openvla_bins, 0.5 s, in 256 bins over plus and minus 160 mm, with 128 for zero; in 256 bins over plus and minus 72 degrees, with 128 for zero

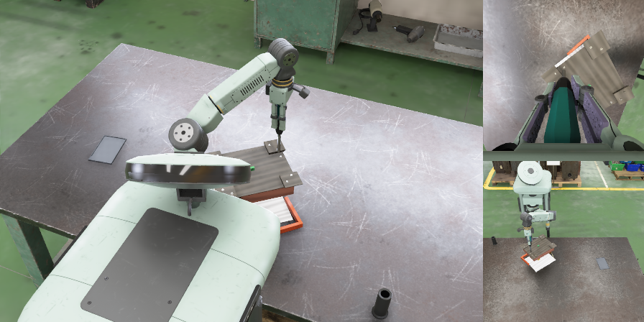R 123 -127 1746, 2 73 69, -36 64 -67, 27. Base. Camera 1448, -1 -73 -69

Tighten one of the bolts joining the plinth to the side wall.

128 130 129 128 132 131 0 128 128 128
